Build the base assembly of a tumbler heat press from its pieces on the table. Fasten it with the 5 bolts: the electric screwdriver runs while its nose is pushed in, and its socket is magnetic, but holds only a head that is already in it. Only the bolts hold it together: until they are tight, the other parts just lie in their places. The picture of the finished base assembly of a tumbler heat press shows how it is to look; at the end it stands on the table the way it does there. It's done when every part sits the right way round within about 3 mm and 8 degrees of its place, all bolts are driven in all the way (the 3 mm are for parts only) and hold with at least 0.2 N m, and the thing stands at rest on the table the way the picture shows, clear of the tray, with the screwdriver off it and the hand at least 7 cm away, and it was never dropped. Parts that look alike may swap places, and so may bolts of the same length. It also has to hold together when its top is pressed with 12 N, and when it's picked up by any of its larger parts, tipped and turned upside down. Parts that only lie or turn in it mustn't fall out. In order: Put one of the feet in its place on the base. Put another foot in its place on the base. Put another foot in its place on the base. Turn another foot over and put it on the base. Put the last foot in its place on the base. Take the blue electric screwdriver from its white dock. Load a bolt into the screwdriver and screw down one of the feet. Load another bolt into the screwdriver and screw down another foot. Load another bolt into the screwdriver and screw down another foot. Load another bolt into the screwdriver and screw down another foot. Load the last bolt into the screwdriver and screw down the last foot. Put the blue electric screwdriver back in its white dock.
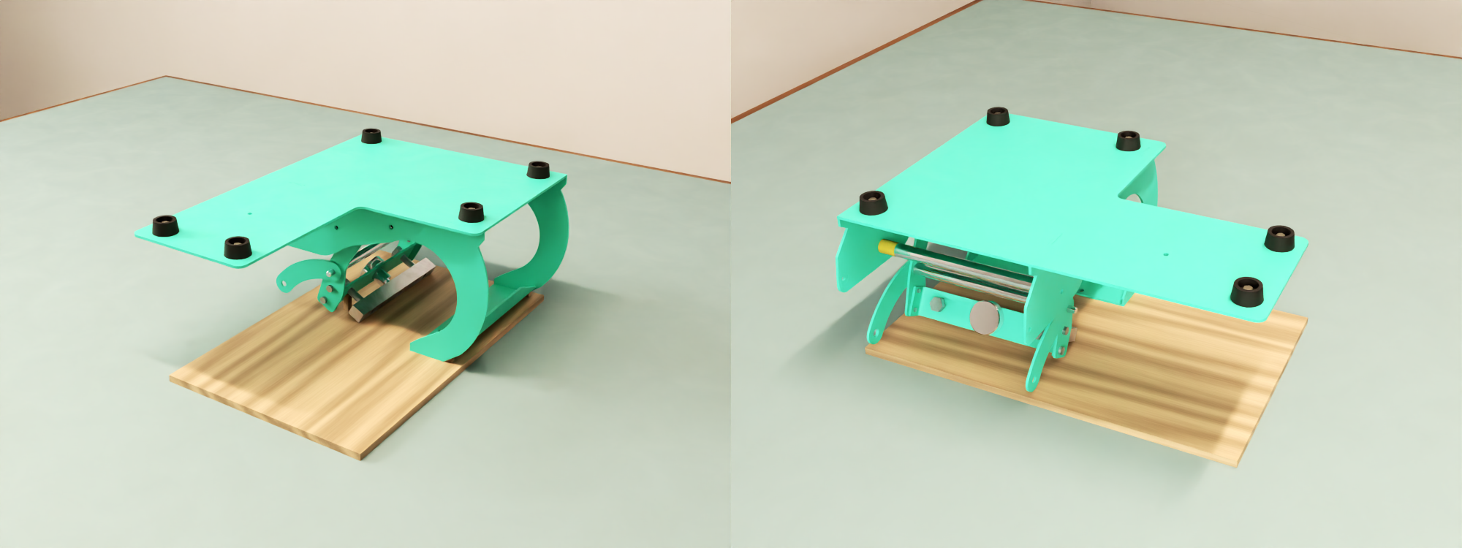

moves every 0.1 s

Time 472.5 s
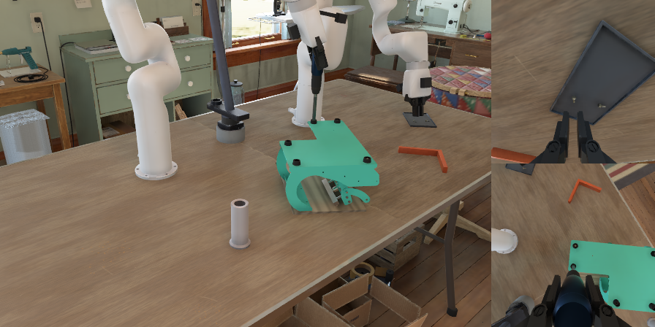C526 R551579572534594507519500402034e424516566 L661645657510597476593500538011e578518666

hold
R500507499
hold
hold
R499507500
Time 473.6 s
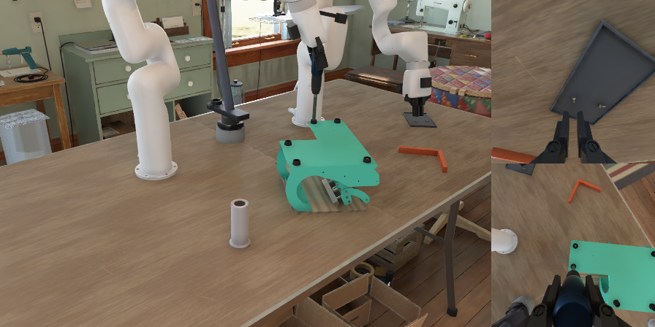C526 R551579572535594507519500402034e424516565 L661645657510597476593500538011e578518666

hold
hold
hold
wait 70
L500501500
R499505500 L500503500
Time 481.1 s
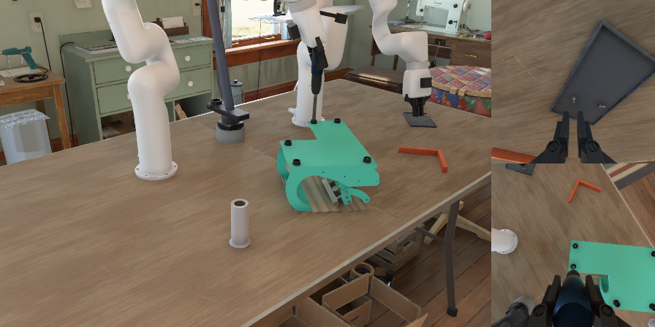C526 R552579572535594507519500402034e424516564 L661646657510597476593500538011e579518666

R499503500 L500506500
R499498500 L500510500
R499492500 L501512500
R498485500 L501511500
R499475500 L501508500
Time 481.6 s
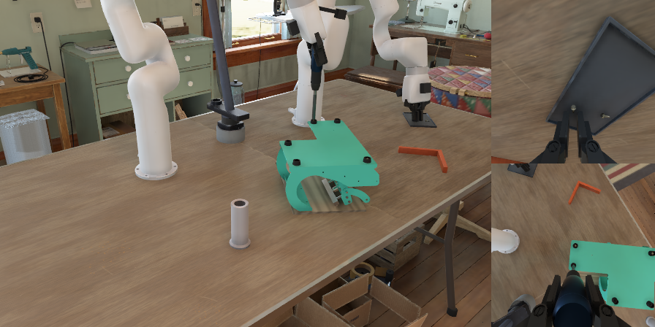C526 R551574572535594507519500402034e423516565 L662651657510597476593500537011e583519669

R500473500 L499505500
R500478499 L499502501500500500489
R500482500
R500486500
R500493500
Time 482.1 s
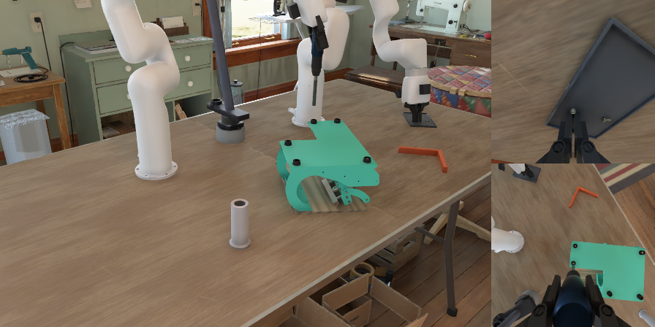C526 R551565572534594507519500402034e423516564 L661652658510597476593500537002e584520670

hold
hold
hold
hold
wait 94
R500498499 L500499500
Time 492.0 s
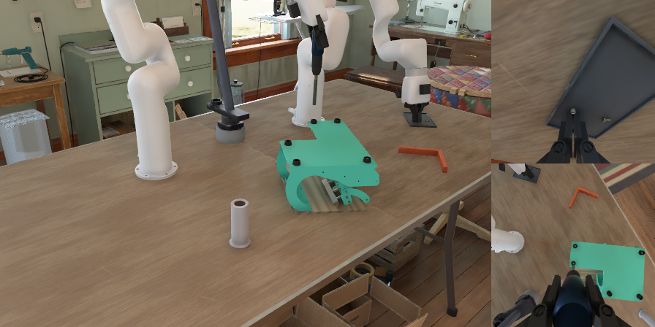C526 R551565572534594507519500402034e423516564 L661652658510597476593500538002e584520670

R501493496500501500500 L499496499500501500500
R504486491500503500500 L499493499500502500500
R508480484500505500500 L499489499500504500500
R512478476500506500500 L497485498500508500500
R516478467500508500500 L496481495501512500500
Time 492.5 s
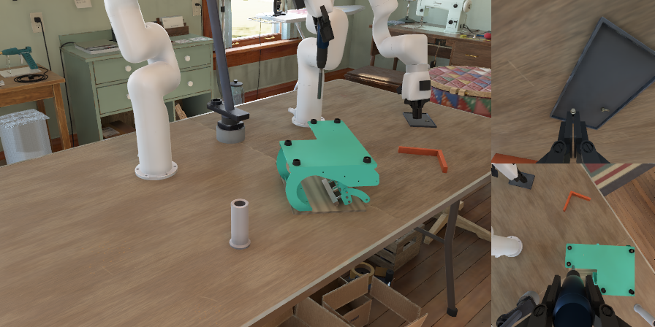C526 R554557566535594504513500401034e427516563 L661647657509597475595500531002e580518667

R519480461500509500500 L493480492501515501500
R520485458500509500500 L491481489501517501500
R520491458500509500500 L490483487501519501500
R518499463500508500500 L489485485501519501500
R515502471500507499500 L490486486501519500500
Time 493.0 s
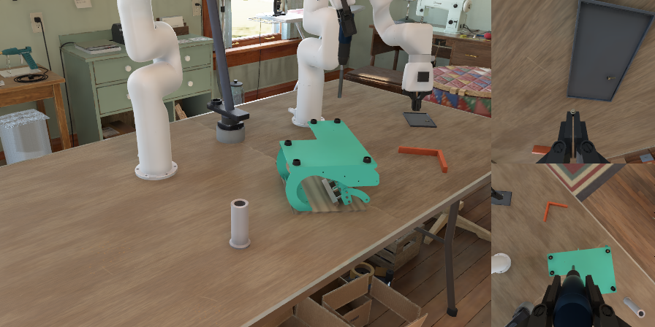C526 R565551544534594499496500400034e440515557 L656637651500597476600500500002e571516661

R509505482500504499500 L489489486501518500500
R505505489499503499500 L487490485502518500500
L486490485502518500500
R500500499 L487490484502519500500
L488490484502519500500
